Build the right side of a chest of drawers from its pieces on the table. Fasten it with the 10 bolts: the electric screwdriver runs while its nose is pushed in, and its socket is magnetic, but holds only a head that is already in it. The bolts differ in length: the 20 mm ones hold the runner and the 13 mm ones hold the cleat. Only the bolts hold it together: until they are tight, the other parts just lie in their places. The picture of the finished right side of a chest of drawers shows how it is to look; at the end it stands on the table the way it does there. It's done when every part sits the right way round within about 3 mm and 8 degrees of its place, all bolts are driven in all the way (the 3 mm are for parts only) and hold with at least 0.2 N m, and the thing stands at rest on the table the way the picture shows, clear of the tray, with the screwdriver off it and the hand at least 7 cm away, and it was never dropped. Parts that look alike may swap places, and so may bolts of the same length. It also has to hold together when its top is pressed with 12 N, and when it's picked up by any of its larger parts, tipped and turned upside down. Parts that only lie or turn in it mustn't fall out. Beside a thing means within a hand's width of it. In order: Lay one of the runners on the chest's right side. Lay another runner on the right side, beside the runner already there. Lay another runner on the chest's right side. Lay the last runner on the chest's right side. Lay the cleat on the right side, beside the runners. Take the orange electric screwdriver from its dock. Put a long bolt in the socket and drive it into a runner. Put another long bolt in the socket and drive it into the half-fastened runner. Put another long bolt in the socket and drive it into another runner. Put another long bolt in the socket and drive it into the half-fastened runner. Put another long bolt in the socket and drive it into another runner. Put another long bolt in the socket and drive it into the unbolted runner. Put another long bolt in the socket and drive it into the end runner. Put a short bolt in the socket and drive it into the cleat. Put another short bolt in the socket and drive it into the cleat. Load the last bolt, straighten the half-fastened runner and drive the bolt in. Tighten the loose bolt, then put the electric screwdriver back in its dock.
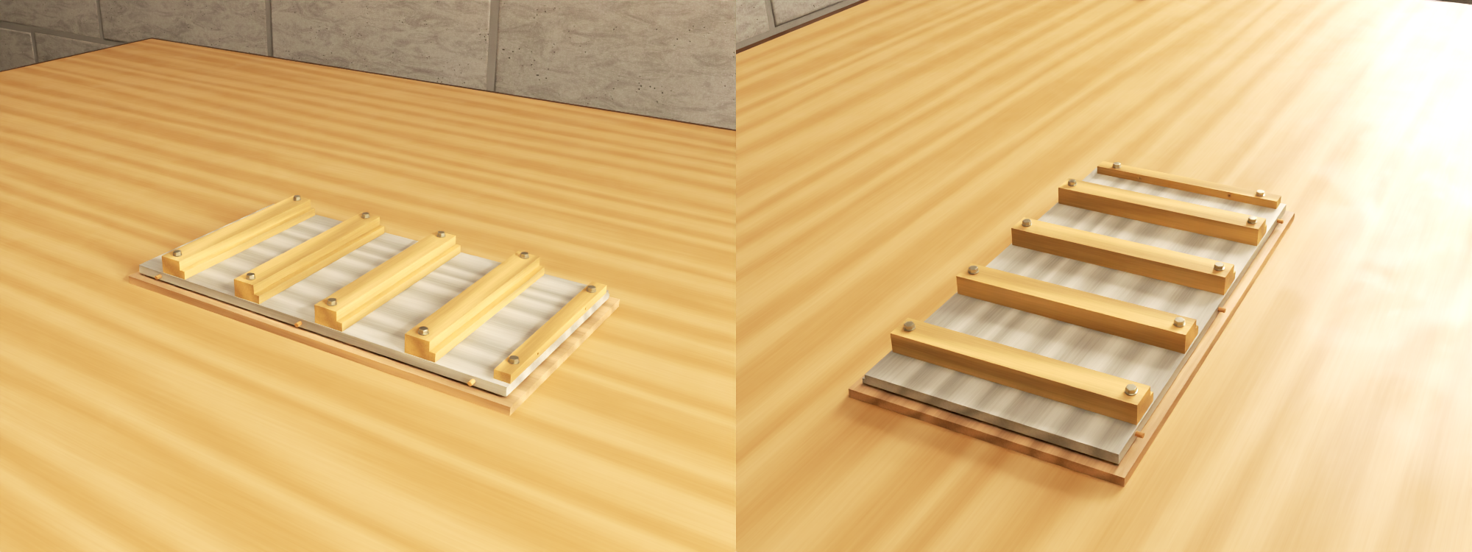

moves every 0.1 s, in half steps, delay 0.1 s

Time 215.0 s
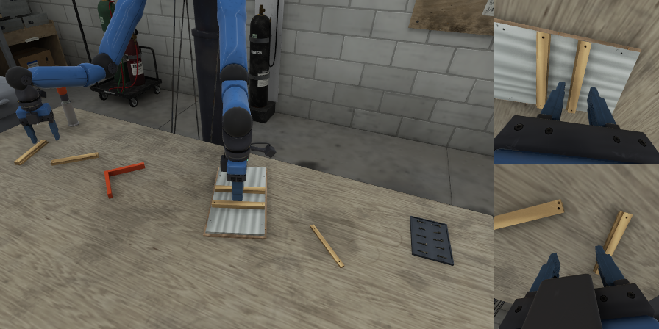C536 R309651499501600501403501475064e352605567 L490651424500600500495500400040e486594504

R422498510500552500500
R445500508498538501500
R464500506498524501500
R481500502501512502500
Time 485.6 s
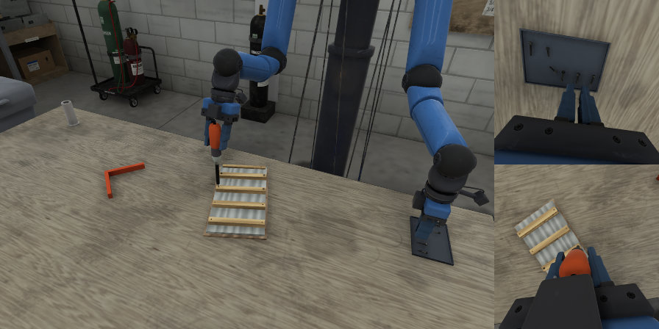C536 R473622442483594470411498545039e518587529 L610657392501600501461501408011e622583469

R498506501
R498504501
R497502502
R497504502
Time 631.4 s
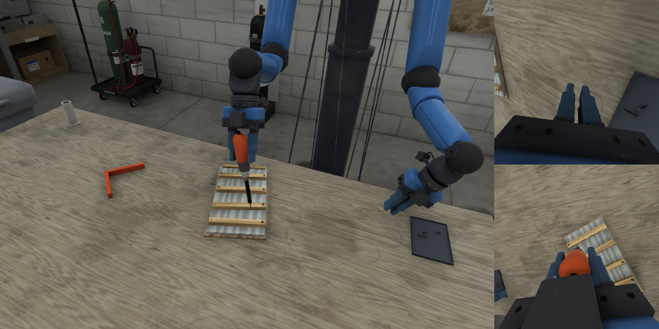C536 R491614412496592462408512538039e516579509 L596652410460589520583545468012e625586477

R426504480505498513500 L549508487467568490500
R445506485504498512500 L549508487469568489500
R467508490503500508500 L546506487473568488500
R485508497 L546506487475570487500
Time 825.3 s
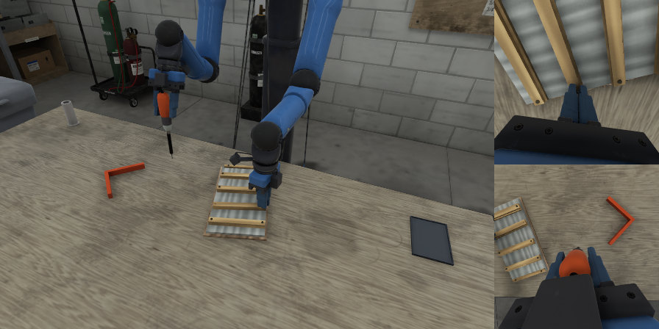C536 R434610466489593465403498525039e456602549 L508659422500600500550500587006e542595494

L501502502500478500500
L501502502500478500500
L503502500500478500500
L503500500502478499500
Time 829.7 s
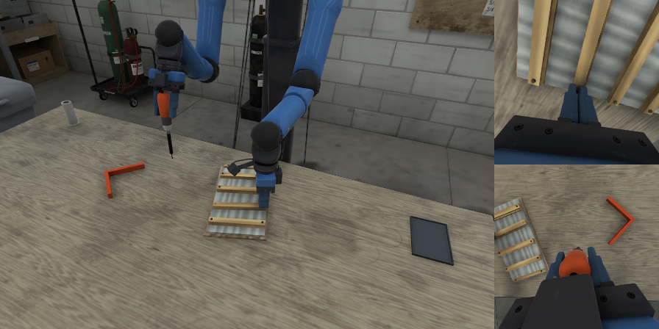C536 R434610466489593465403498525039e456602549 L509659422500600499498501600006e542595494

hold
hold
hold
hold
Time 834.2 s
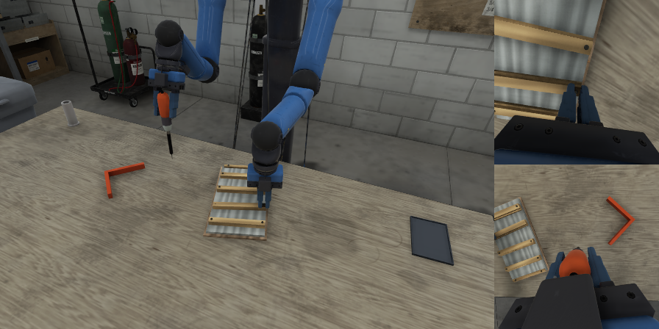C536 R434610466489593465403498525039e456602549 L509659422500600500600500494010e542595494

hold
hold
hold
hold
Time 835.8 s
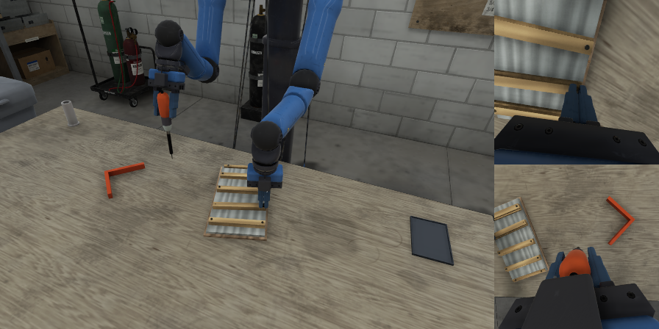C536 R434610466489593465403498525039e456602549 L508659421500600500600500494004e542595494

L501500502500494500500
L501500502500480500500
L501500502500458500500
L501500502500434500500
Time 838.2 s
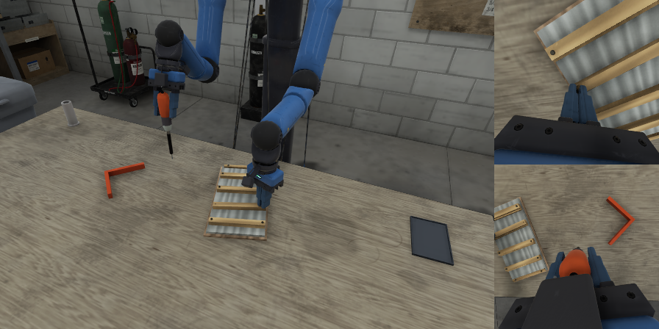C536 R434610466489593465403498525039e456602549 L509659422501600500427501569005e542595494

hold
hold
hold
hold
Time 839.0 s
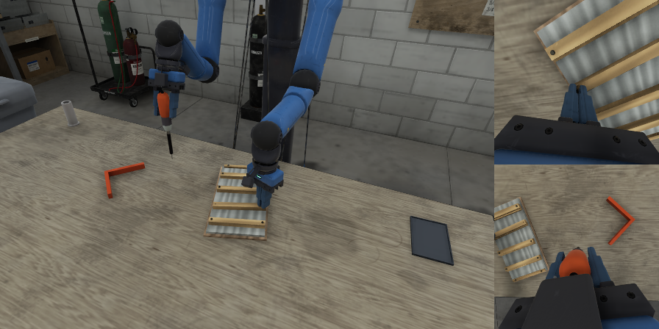C536 R434610466489593465403498525039e456602549 L509659422501600500427501569005e542595494

hold
hold
hold
hold
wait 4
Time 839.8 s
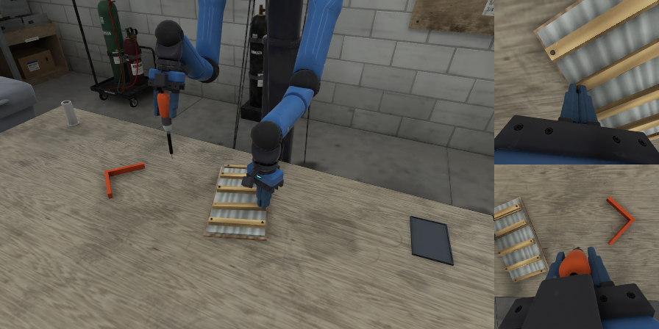C536 R434610466489593465403498525039e456602549 L509659422501600500427501569005e542595494

hold
hold
hold
hold
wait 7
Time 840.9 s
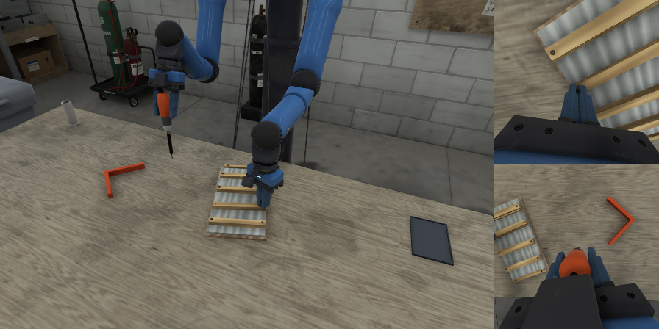C536 R434610466489593465403498525039e456602549 L509659422501600500427501569005e542595494

hold
hold
hold
hold
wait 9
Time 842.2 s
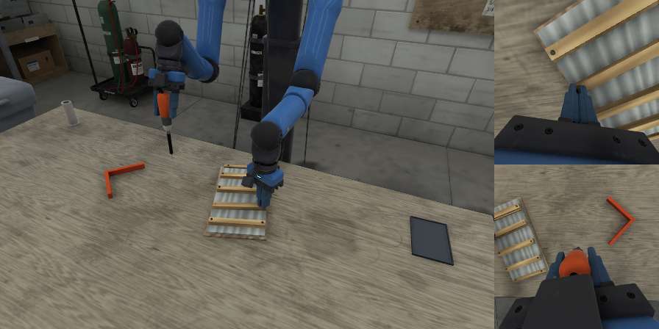C536 R434610466489593465403498525039e456602549 L509659422501600500427501569005e542595494

hold
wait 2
L500498500500500500515
L500498500500500500505
hold
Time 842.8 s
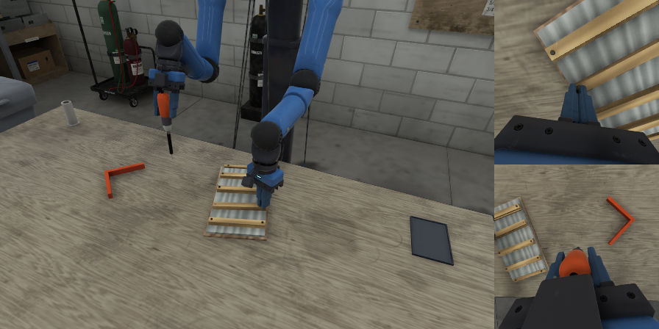C536 R434610466489593465403498525039e456602549 L509659422501600500427501569005e542595494

hold
L500500503500502500500
L500500503500508500500
L501498502500520500500
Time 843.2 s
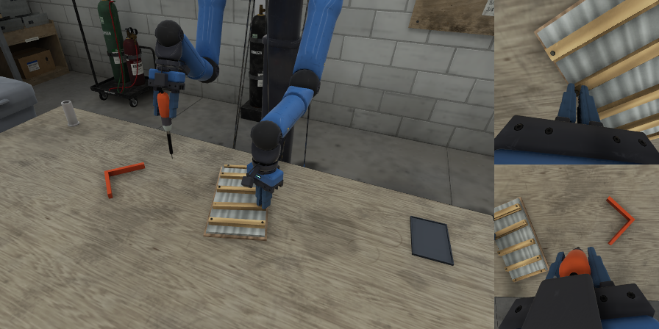C536 R434610466489593465403498525039e456602549 L509659422501600500428501569010e542595494

L501498502500542500500
L501498502500562500500
L500498500500576500500
L502498499500584500500
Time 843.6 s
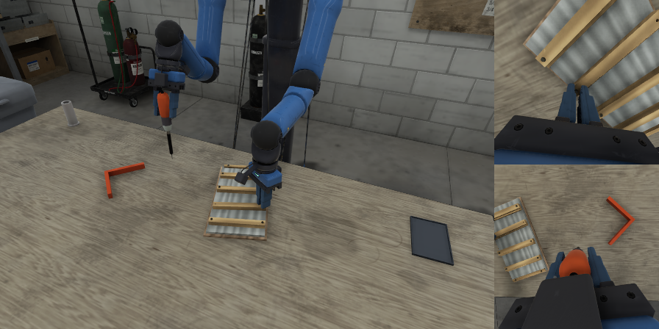C536 R434610466489593465403498525039e456602549 L509659422501600500452500588010e542595494

L500500500500586500500
L501500502500586500500
L501500502500586500500
L501500502500586500500
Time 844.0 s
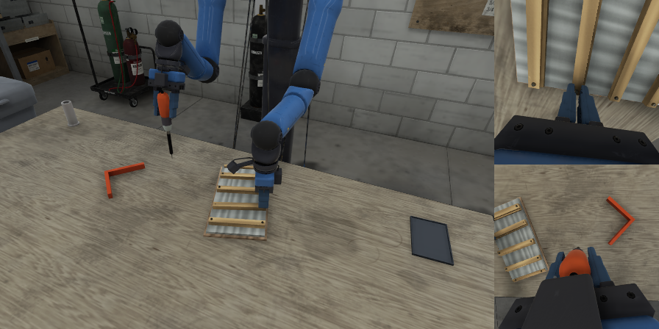C536 R434610466489593465403498525039e456602549 L509659422500600500516500599010e542595494

L500498503500586500500
L500498503500586500500
L500498500500586500500
L500498500500586500500
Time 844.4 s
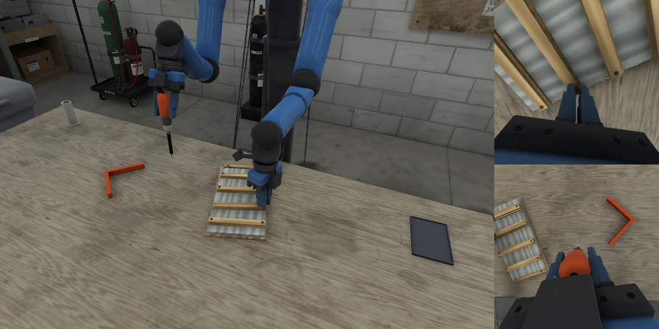C536 R434610466489593465403498525039e456602549 L509659422500600500574500568010e542595494

L500500500500584500500
L500500500500576500500
L500500500500556500500
L501500502500536500500
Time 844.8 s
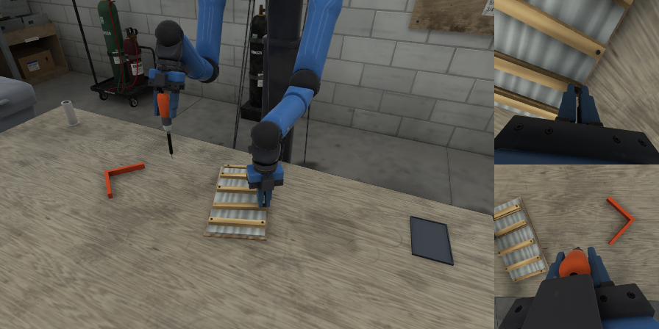C536 R434610466489593465403498525039e456602549 L508659422500600500599500511010e542595494

L501500502500518500500
hold
L500500500
L500500500500500500490
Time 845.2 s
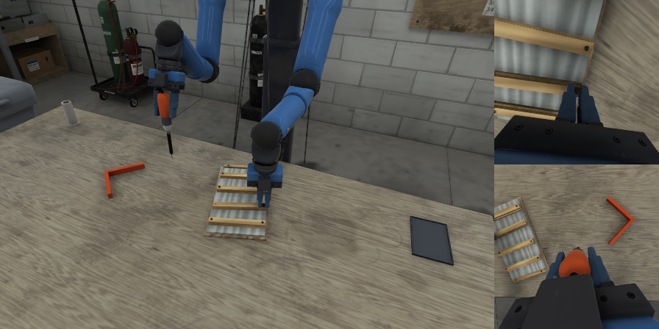C536 R434610466489593465403498525039e456602549 L509659422500600500600500494010e542595494

hold
hold
hold
hold
hold
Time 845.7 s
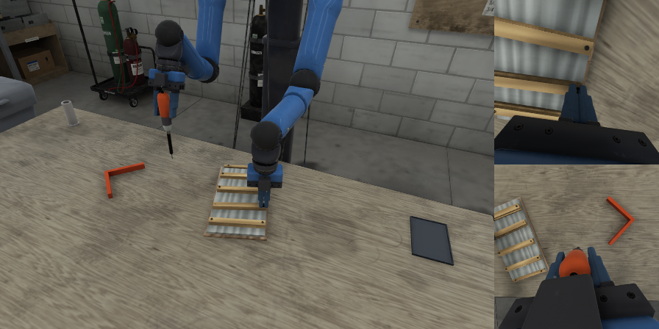C536 R434610466489593465403498525039e456602549 L509659422501600500600499493004e542595494

hold
hold
hold
hold
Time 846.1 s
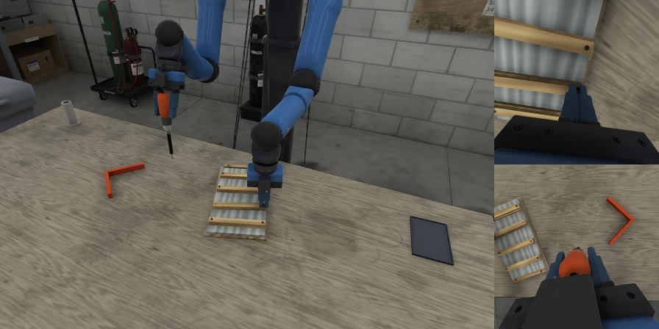C536 R434610466489593465403498525039e456602549 L509659422501600500600500494004e542595494

hold
hold
hold
hold
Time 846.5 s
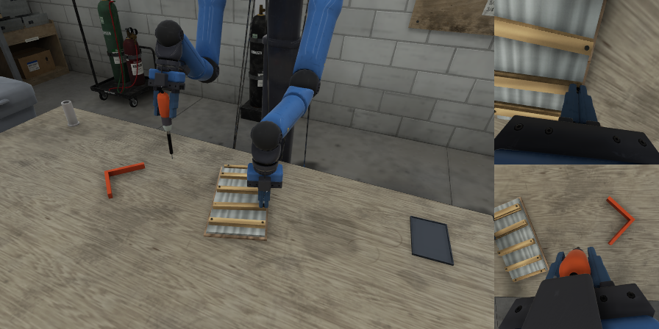C536 R434610466489593465403498525039e456602549 L509659422500600500600500494004e542595494

hold
L500504500
L500508500
L500514500
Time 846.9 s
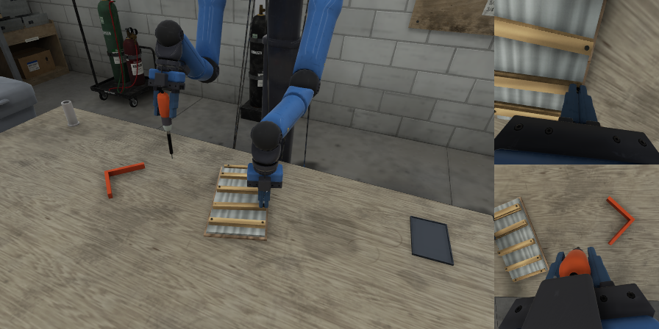C536 R434610466489593465403498525039e456602549 L509659422500600500600500494004e542595494

L500520500
L500526500
L500532500
L501538502
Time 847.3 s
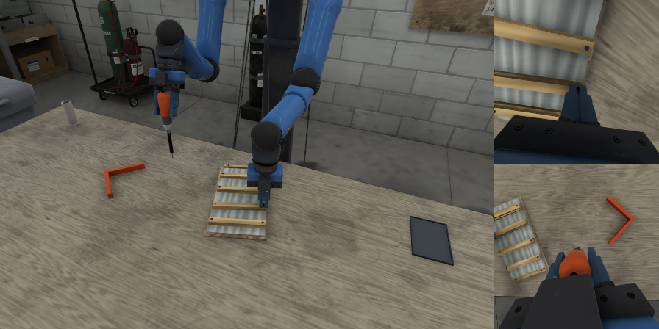C536 R434609466489593465403498525039e456602549 L509659422500600500600500494004e542594493

L501542502
hold
L501544502
hold
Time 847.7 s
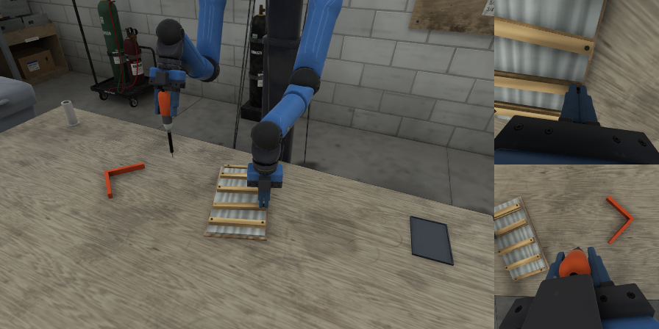C536 R434609467489593465403498525039e456602549 L509659422500600500600500494004e542594493

L501546502
L501546502503480500500
L501546502503446500500
L501546502503424500500
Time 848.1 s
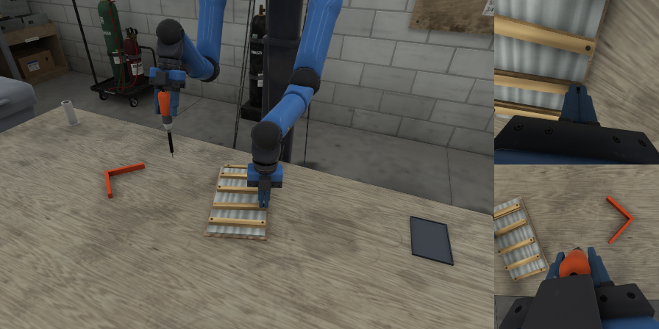C536 R434609467489593465403498525039e456602549 L509659422500600500600500499004e542594493

L501546502503416500500
L501544502502414499500
L501544502500416500500
L501546502500416500500
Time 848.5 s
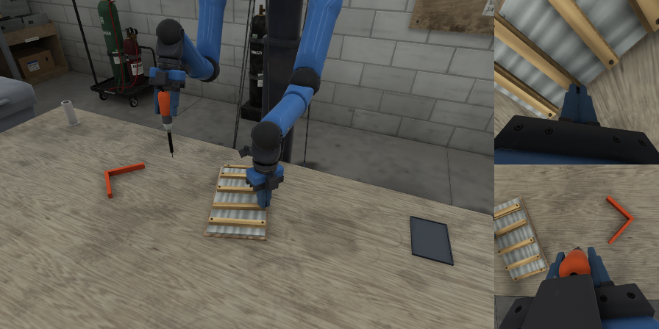C536 R434609467489593465403498525039e456602549 L509659422500600500582500557004e542594493

R498502491 L501544502503416500500
L501544502503416500500
L501544502502416499500
L501546502502416499500
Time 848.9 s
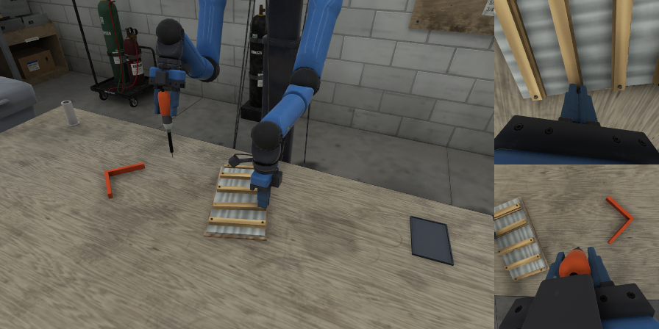C536 R434609467489593465403498525039e456602549 L509659421500600499532501595004e542594493

L501544502503416500500
L501544502501418502500
L501544502503416500500
L501544502503424500500
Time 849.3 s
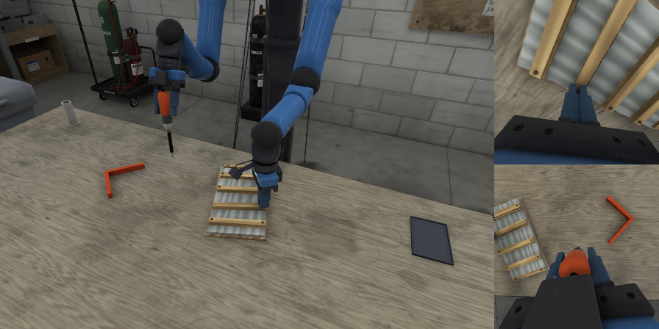C536 R434609467489593465403498525039e456602549 L509659421501600499469501595004e542595493

L500544503501456502500
hold
L500544503503498500500
hold
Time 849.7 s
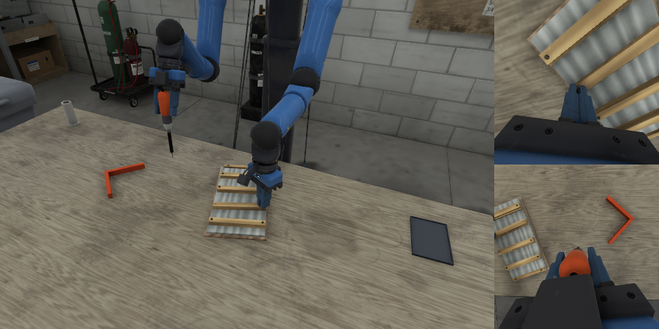C536 R434609467489593465403498525039e456602549 L509659422501600499438501579004e542594493

hold
hold
hold
hold
hold
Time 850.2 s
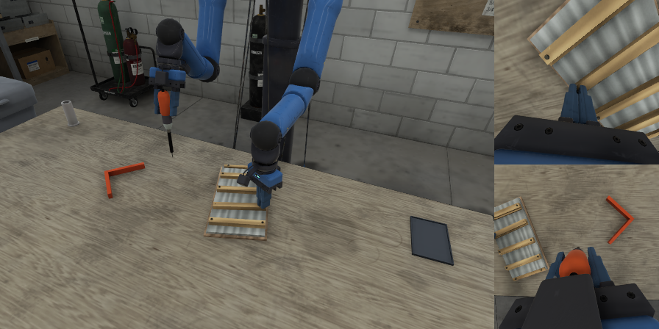C536 R434609467489593465403498525039e456602549 L509659421501600499438501578004e542594493

hold
hold
hold
hold
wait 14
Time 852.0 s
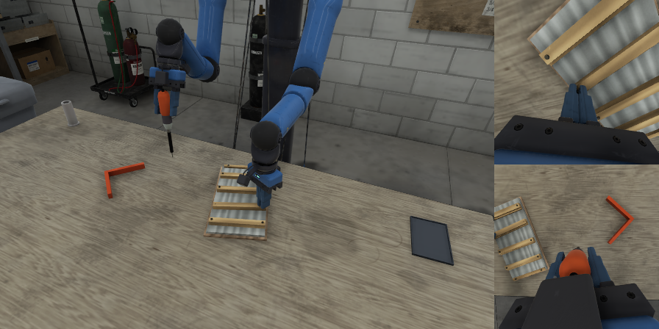C536 R434609467489593465403498525039e456602549 L509659421501600499438501578004e542594493

hold
hold
hold
hold
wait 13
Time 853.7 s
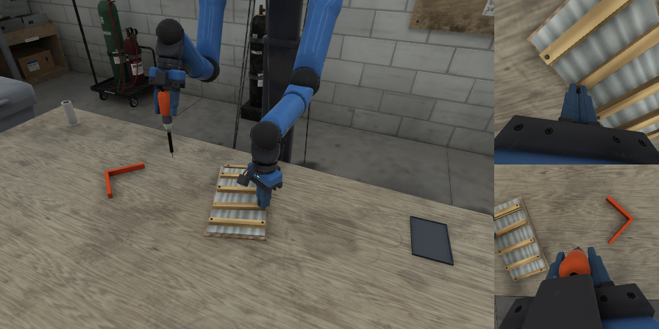C536 R434609467489593465403498525039e456602549 L509659421501600499438501578004e542594493

hold
hold
hold
hold
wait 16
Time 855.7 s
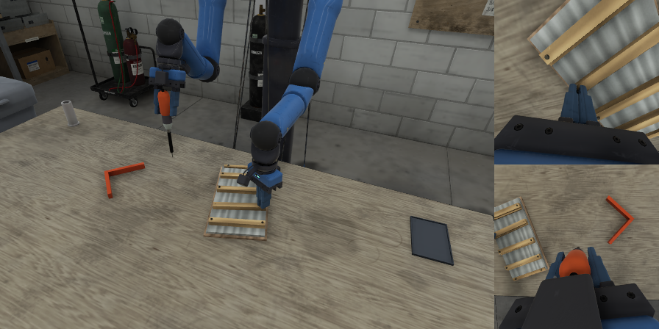C536 R434609467489593465403498525039e456602549 L509659421501600499438501578004e542594493

hold
hold
hold
hold
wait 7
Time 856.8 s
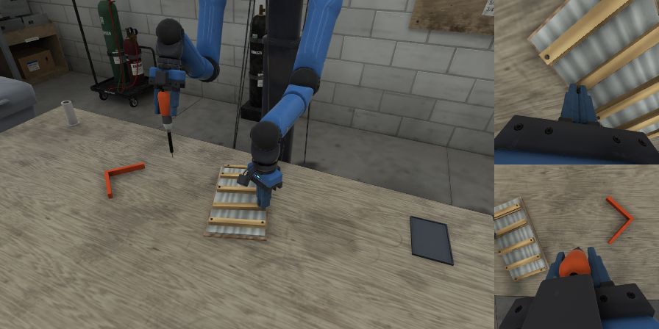C536 R434609467489593465403498525039e456602549 L509659421501600499438501578004e542594493

hold
hold
hold
hold
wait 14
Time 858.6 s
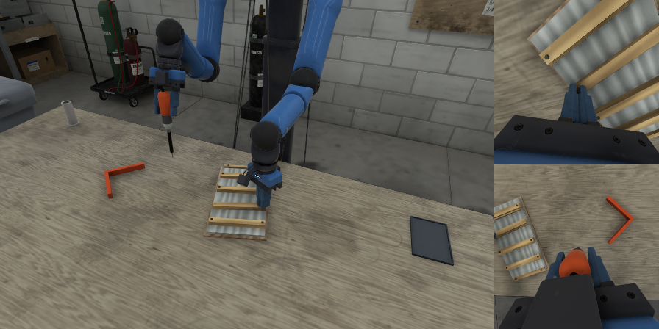C536 R434609467489593465403498525039e456602549 L509659421501600499438501578004e542594493

hold
hold
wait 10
L501540504
L502536503
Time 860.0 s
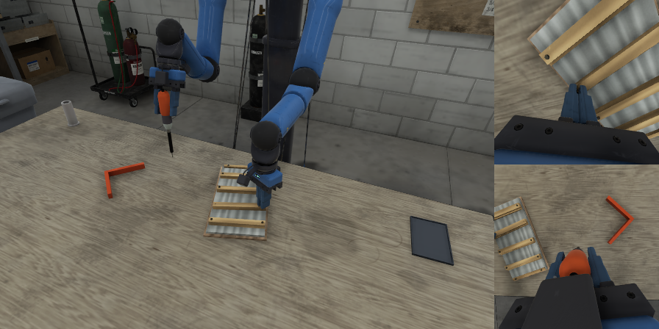C536 R434609467489593465403498525039e456602549 L509659421501600499438501578004e542594493

L501532504
L501526504
L501524504
L501522504
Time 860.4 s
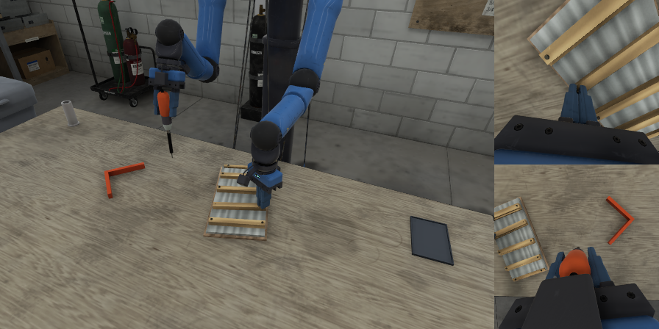C536 R434609466489593465403498525039e456602549 L509659421501600500438501578004e542595493

L501520504500500500514
L501520504500500500505
hold
L501520504503500500500
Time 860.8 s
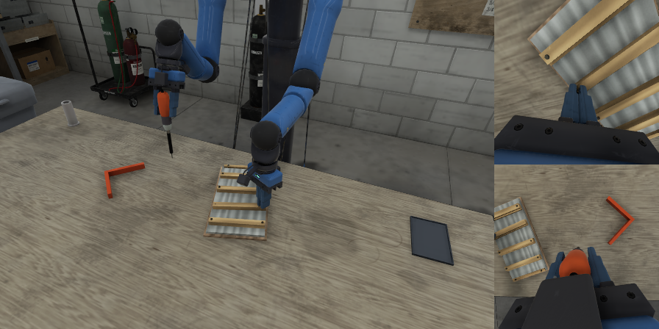C536 R434609466489593465403498525039e456602549 L509659421501600499438502578005e542595494

hold
hold
hold
hold
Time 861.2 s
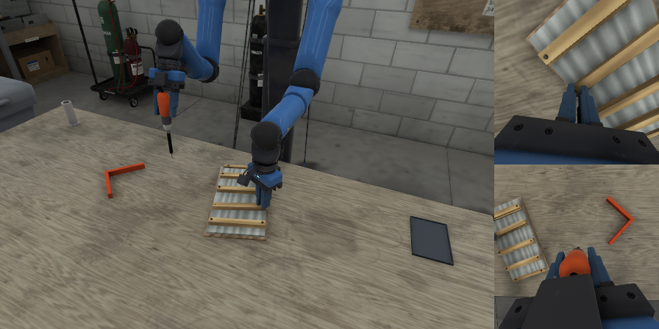C536 R434609466489593465403498525039e456602549 L508659422500600500438500578009e542595494

L502518503502506499500
L504516502502516499500
L504512502500538497500
L502512503500564497500
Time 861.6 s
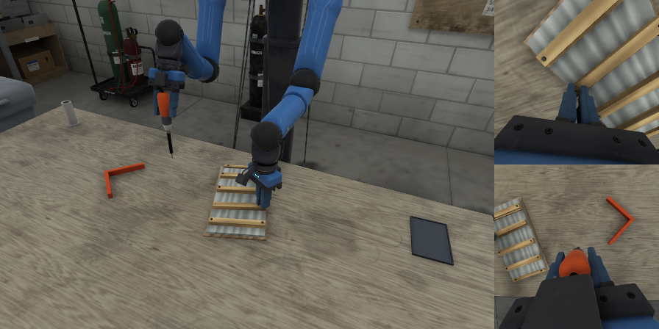C536 R434609466489593465403498525039e456602549 L508659422500600500446500584009e542595494

L502510503502582499500
L504510505502594499500
L504510505502598499500
L504510505502600499500
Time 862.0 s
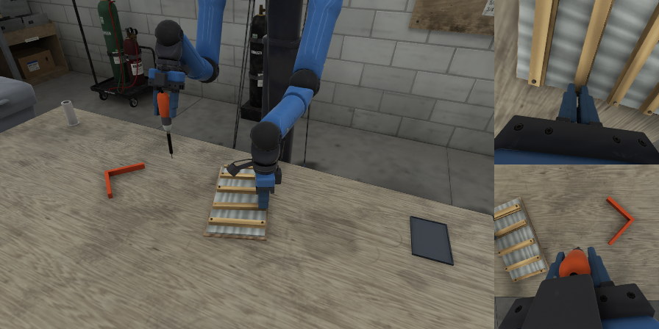C536 R434609466489593465403498525039e456602549 L508659421500600500506500600009e542595494

L504510505500600500500
L502510503500600500500
L501510502500600497500
L503510500500598497500
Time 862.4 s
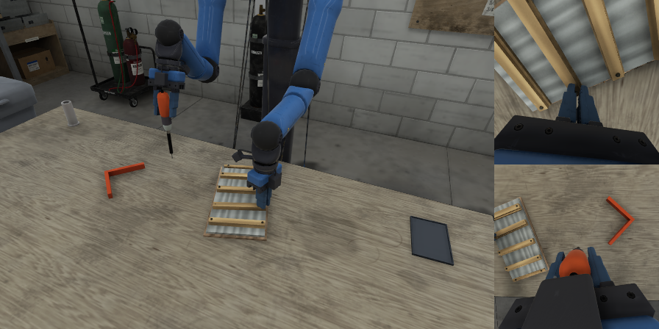C536 R434609466489593465403498525039e456602549 L508659422500600500573500568009e542595494

L503510500502598499500
L502510503502598499500
L504510505502598499500
L502510506502600499500
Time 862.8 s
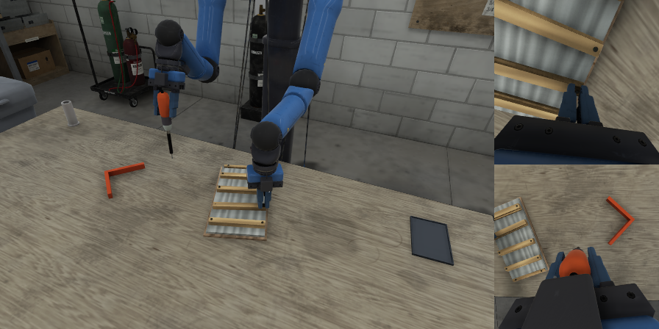C536 R434609466489593465403498525039e456602549 L508659421500600500600500500009e542595494

L501510504500598500500
L502510506502598499500
L502510503500600497500
L501508502500600500500
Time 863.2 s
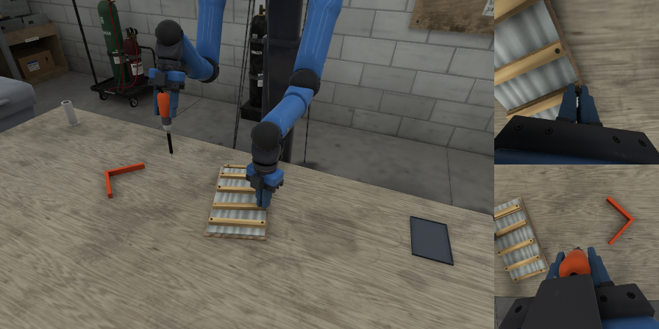C536 R434609466489593465403498525039e456602549 L508659422500600500573500431009e542595494

L501508502502598499500
L502508503500598497500
L501510502500596500500
L502510503502592499500
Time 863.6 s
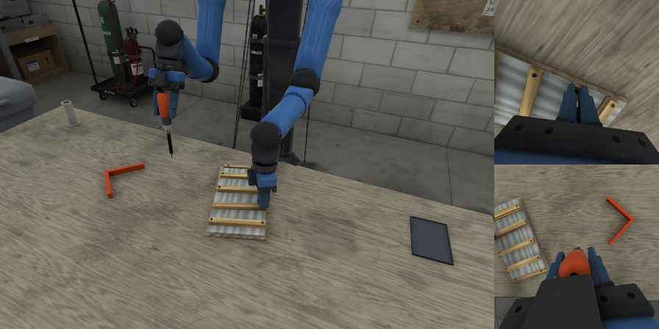C536 R434610466489593465403498525039e456602549 L508659422500600500506500400008e542595494

L504510505502578499500
L502510503500554500500
L501510504502530499500
L501510504502512499500
